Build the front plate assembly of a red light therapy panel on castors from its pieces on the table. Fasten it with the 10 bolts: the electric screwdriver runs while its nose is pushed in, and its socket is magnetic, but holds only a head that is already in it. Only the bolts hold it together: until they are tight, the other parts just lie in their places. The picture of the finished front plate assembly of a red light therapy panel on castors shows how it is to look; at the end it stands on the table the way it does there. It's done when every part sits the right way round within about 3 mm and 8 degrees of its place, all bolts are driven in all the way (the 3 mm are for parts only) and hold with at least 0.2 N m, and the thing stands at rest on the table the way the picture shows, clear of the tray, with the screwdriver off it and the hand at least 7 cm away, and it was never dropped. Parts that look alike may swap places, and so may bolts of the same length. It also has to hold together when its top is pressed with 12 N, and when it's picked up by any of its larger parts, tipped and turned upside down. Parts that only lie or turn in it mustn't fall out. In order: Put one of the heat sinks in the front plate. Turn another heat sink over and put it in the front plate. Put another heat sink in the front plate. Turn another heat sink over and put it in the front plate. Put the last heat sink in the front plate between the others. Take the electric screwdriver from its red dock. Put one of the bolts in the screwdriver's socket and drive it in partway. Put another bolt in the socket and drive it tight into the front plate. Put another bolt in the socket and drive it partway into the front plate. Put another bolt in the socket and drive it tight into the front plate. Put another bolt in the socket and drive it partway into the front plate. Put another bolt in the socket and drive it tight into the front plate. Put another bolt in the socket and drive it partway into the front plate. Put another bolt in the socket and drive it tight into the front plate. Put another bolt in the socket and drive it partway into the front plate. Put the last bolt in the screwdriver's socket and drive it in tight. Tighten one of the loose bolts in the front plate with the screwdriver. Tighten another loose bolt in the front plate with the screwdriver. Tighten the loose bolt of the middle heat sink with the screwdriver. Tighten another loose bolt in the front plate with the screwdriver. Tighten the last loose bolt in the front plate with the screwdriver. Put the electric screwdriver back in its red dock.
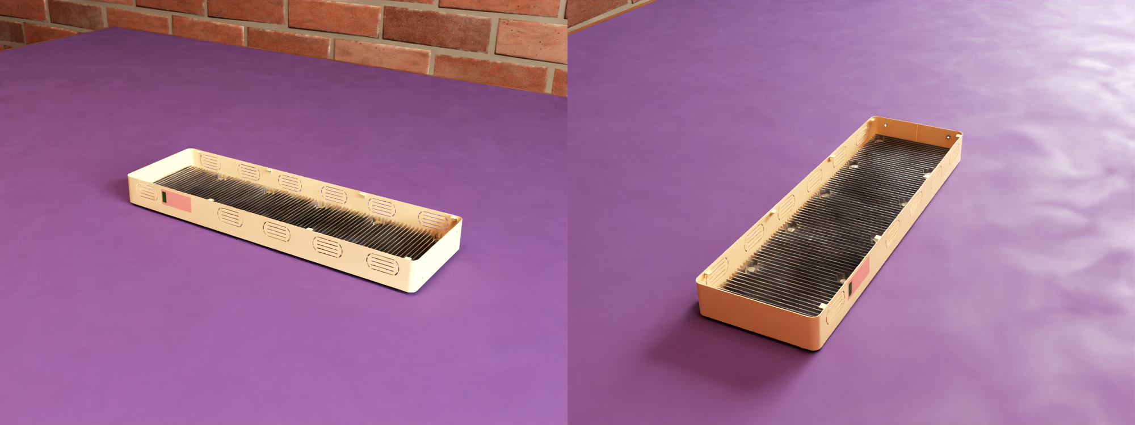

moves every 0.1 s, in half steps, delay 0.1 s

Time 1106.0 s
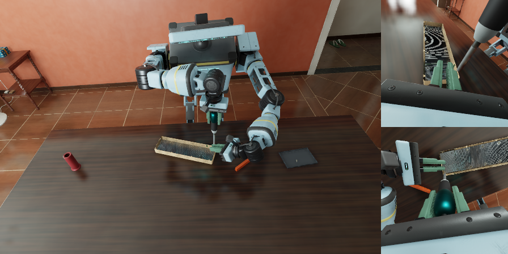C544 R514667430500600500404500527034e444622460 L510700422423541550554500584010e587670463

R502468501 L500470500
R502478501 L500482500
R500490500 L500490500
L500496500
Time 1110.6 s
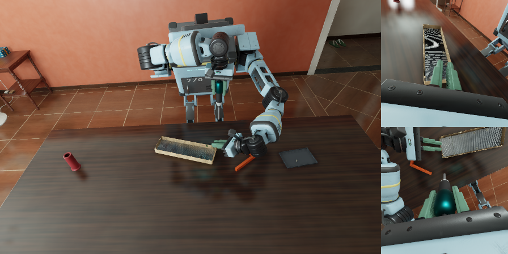C544 R521641445500600499404500526034e449604468 L514695421425545548556504583010e591666463

R500508500 L597518488459516486500
R500508500 L607520487457518484500
R500508500502500501500 L609520489457522484500e561472521
R500508500 L606520489458524483500
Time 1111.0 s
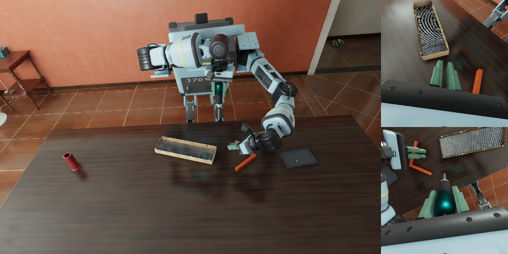C544 R521643445500600499404500526034e449605468 L535699418436565540566521572010e602661466

R500508500 L607518487459524481500
R500506500 L606516485461526479500
R500508500 L608516483462528478500
R500510500 L608516483465528477500
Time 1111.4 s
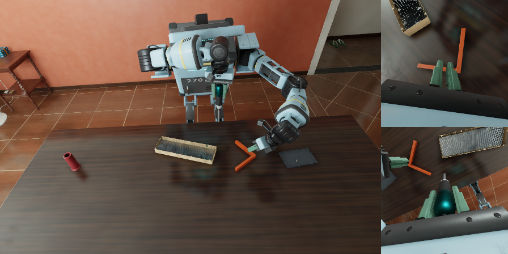C544 R521645445499600499404500526034e449606467 L558703415452584527582530549010e614656471

R500508500 L608514483467528477500
R499508502 L610512483467530474500e538478529
R499508502 L611512485471532472500
R500508500 L608514486474530472500
